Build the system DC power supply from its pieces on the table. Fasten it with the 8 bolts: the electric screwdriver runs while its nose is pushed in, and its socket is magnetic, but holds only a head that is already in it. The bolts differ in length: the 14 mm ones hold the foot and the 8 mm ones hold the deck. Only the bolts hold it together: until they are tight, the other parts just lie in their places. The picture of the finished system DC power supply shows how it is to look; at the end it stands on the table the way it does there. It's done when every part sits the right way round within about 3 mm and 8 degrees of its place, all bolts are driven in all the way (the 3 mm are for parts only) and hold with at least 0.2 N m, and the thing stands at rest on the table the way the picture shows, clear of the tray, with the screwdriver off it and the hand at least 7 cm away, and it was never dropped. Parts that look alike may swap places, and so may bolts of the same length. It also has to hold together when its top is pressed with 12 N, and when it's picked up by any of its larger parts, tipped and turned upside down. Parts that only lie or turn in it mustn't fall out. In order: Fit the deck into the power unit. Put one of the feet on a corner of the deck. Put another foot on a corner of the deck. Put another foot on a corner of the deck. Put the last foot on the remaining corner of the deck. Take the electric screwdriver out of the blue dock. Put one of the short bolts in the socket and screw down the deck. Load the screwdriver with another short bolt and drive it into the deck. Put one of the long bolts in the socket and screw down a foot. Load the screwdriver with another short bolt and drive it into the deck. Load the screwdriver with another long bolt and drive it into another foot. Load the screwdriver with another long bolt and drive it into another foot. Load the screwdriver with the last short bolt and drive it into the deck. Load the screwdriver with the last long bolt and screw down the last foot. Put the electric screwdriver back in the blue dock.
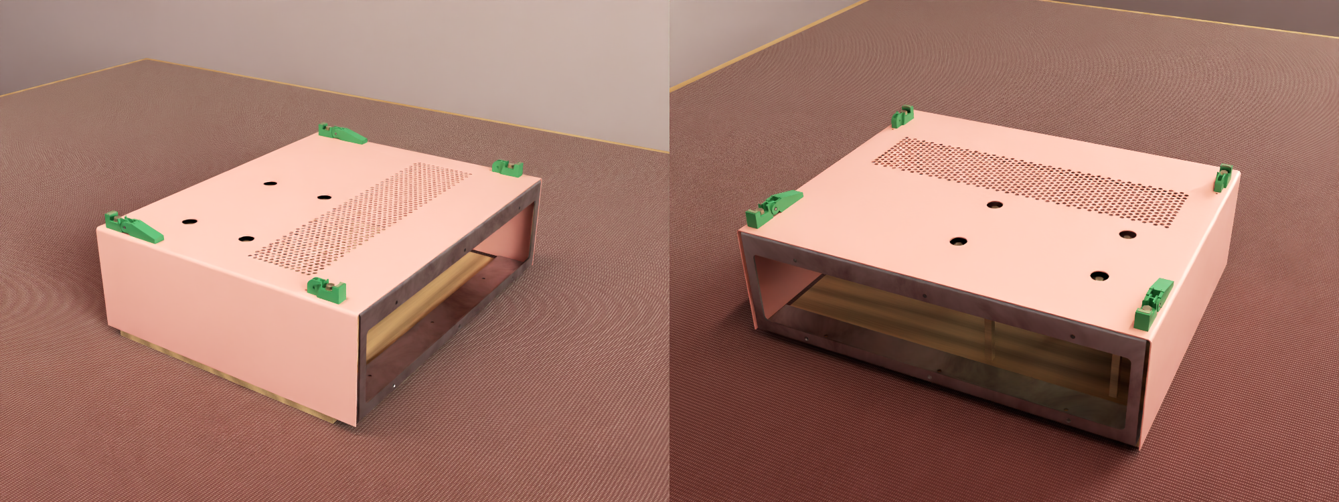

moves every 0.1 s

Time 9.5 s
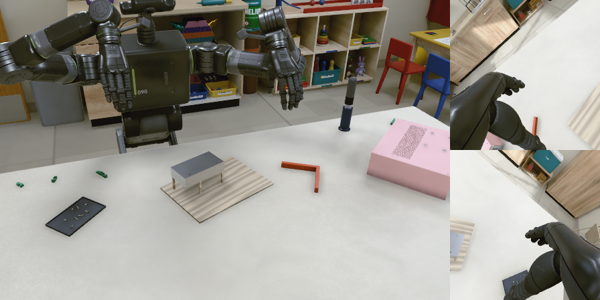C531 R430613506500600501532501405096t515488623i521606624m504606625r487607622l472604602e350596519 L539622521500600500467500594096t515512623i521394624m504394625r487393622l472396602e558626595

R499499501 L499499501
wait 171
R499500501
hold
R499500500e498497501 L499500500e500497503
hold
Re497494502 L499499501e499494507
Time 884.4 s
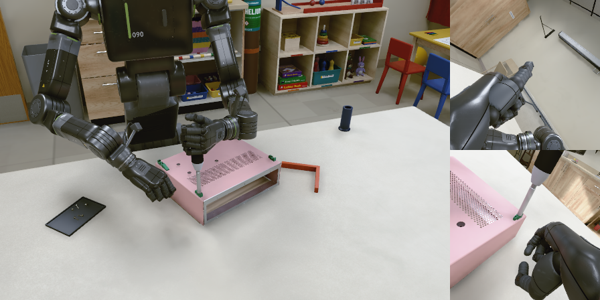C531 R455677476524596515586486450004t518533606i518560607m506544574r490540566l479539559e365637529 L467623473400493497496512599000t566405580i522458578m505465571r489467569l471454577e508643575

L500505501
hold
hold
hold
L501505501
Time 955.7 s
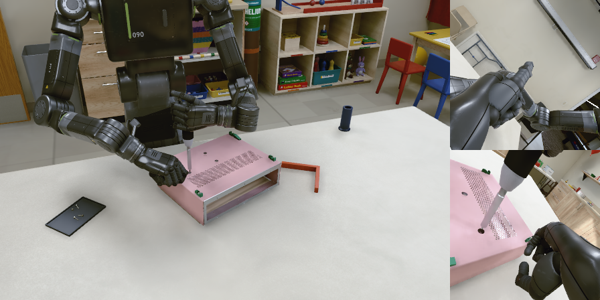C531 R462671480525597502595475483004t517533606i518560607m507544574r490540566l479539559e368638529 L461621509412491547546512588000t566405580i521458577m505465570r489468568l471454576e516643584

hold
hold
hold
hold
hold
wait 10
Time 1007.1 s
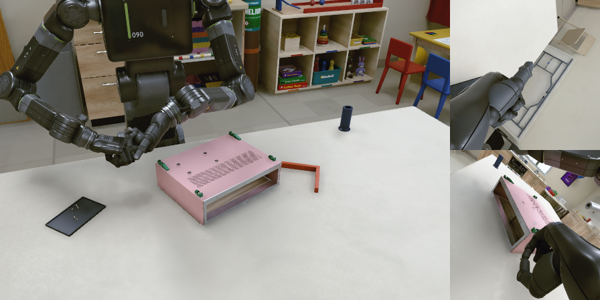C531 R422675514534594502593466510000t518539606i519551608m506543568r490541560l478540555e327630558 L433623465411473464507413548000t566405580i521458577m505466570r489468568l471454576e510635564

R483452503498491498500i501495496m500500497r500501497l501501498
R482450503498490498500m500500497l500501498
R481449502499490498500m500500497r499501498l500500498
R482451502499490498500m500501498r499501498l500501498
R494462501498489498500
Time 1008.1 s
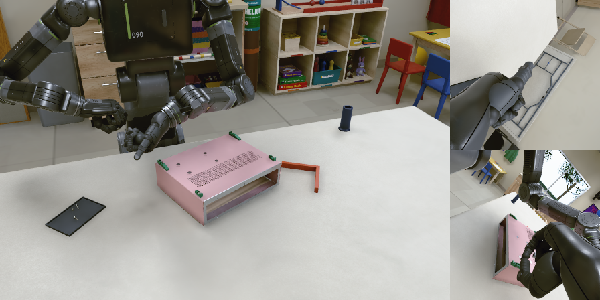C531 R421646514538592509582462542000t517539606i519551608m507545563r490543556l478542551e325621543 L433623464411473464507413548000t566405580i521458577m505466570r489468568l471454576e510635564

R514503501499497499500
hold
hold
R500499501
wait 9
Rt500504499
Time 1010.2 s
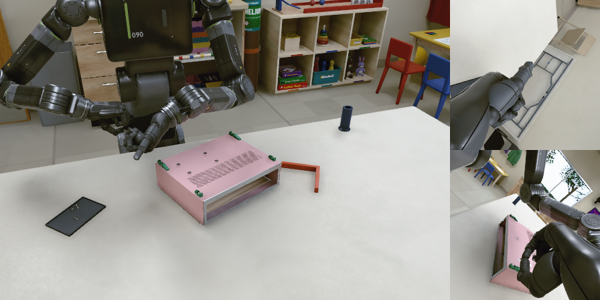C531 R424647514539592510581461544000t517539606i519552608m507545562r490543556l478542551e328624542 L433623465411473464507413548000t566405580i521458577m505466570r489468568l471454576e510635564

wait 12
R502499502
R504498502
R505497503500499500500
R506497503
R506498504
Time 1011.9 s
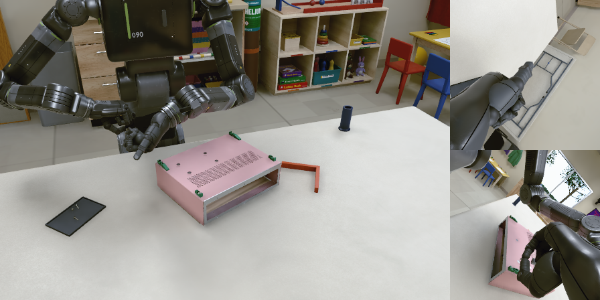C531 R426647515539592510581461545000t517539606i519552608m507545562r490543556l478542551e329624541 L433623465411473464507413548000t566405580i521458577m505466570r489468568l471454576e510635564

R505498503
R504498501
R503497499
R502497499
Rt500503499
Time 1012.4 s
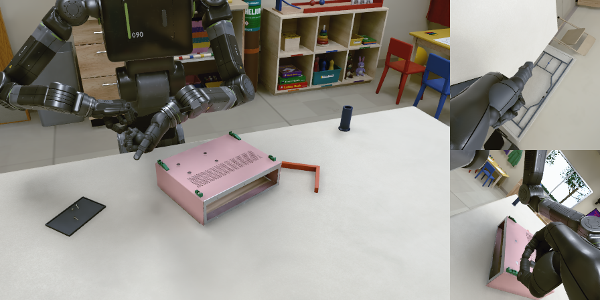C531 R427646515539592510581461545000t517539606i519552608m507545562r490543556l478542551e331625540 L433623465411473464507413548000t566405580i521458577m505466570r489468568l471454576e510635564

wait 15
Ri501494495
hold
hold
hold
hold
hold
hold
hold
R501499501
R501499500
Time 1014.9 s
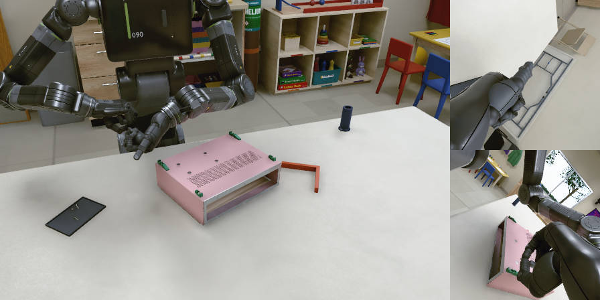C531 R427646515539592510581461545000t517539606i519552608m507545562r490543556l478542551e331625540 L433623465411473464507413548000t566405580i521458577m505466570r489468568l471454576e510635564

R501500500
R502500500
R502499501
R502497501
R501497501
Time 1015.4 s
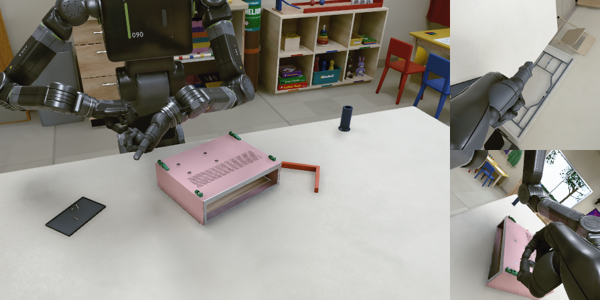C531 R428646514539592510581461545000t517539606i519552608m507545562r490543556l478542551e331625540 L433623465411473464507413548000t566405580i521458577m505466570r489468568l471454576e510635564

R500498501
R499499500
hold
R501500499
R502500500
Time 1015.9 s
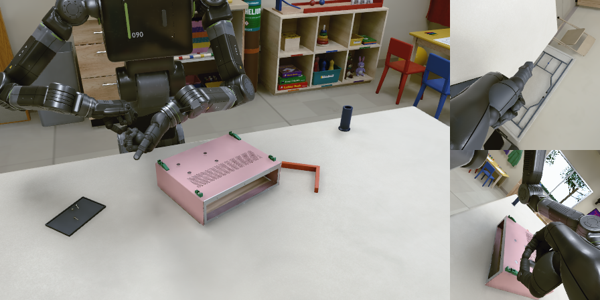C531 R427646514539592510581461545000t517539606i519552608m507545562r490543556l478542551e331625539 L433623464411473464507413549000t566405580i521458577m505466570r489468568l471454576e510635564

R503499501
R503497501
R501496501
R499497501
R498499501
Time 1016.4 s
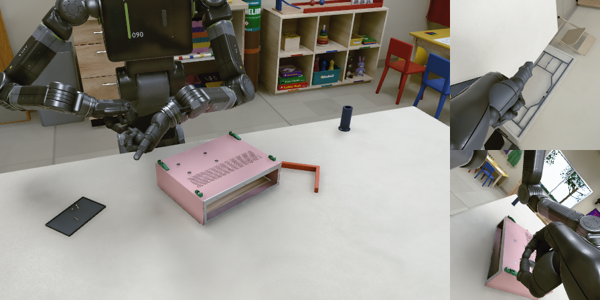C531 R428646514539592510581461545000t518539607i519552608m507545562r490543556l478542551e331625539 L433623464411473464507413548000t566405580i521458577m505466570r489468568l471454576e510635563

R499500500
R501501500
R503501500
R504499501
R503497502
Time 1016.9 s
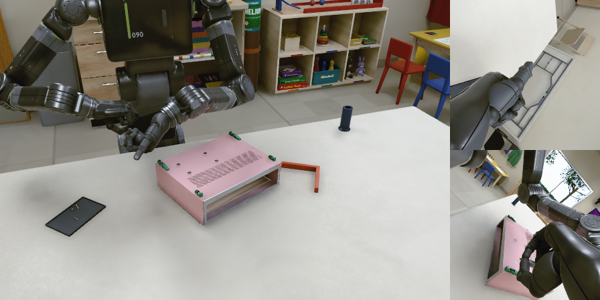C531 R428646514539592510581461545000t518539607i519552608m507545562r490543556l478542551e332626539 L433623464411473464507413549000t566405580i521458577m505466570r489468568l471454576e510635564

R501495503
R498496501 Lm500498495
R497498500
R498500499
R501500500
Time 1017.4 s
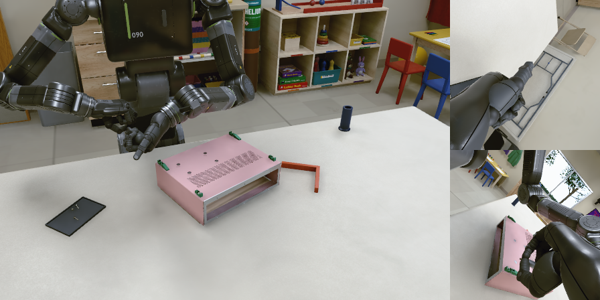C531 R427646513539592510581461545000t518539607i519552608m507545562r490543556l478542551e331625539 L433623464411473464507413548000t566405580i521458577m505466569r489468568l471454576e510635563

R503500501
hold
hold
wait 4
R500499502
R500499503
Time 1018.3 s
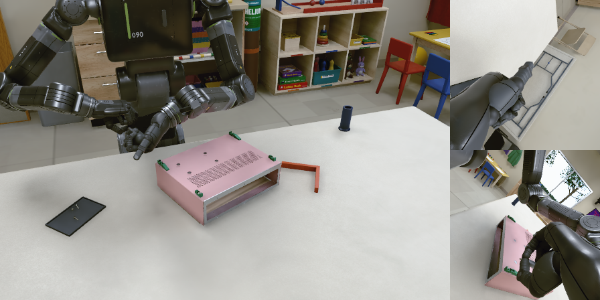C531 R428646514539592510581461545000t518539607i519552608m507545562r490543556l478542551e331625539 L433623464411473464507413548000t566405580i521458577m505466569r489468568l471454576e510635563

R499499504
R499500504
hold
hold
hold
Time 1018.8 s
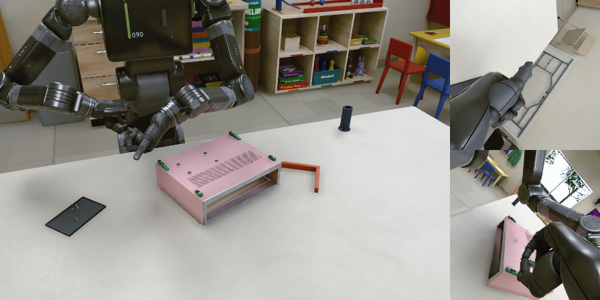C531 R427646514539592510581461545000t517539606i519552608m507545562r490543556l478542551e331625540 L433623465411473463507413548000t566405580i521458577m505466569r489468568l471454576e510635564

L501498501
hold
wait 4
R501500501t500502499i501496497
Rt500501500i500499500
Rt500499500i500501500
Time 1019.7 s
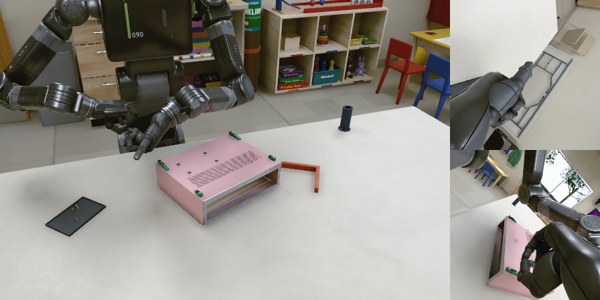C531 R427646514539592510581461545000t517539606i519552608m507545562r490543556l478542551e331625540 L433623465411473464507413548000t566405580i521459577m505466569r489468568l471454576e510635564

R501499502t500498500i500502500
Rt500497500i500503500
Rt500496500i499503500
Rt500496500i499506500m500499504r500499504l501498502
Rt500499500m500498507l500499503
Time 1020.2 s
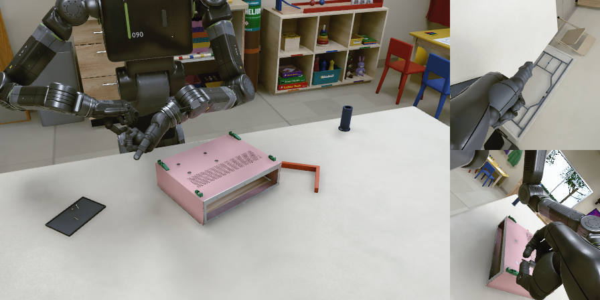C531 R427646514539592510581461545001t517535606i518557608m507544564r490542557l478541552e331625540 L433623465411473464507413548000t566405580i521458577m505466569r489468568l471454576e510635564

Rt501500500m500499508r500498507l501498506
Rm500498505l500499504
Rm500499503r500500504
Rm500500502r500500502l500500502
Rm500500502r500500502
Rl500500502
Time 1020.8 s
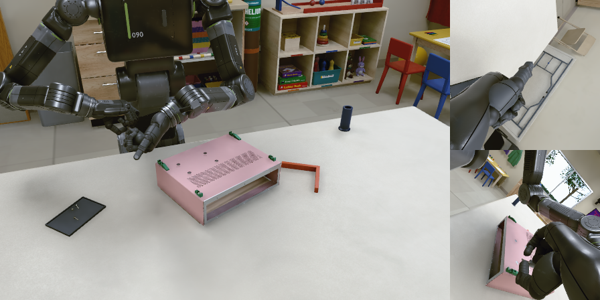C531 R427646514539592510581461545001t518535606i518560608m507542573r490541565l478540558e331625540 L433623465411473464507413548000t566405580i521458577m505466569r489468568l471454576e510635564

Rm500501502r500500502
hold
Rl501499501
hold
hold
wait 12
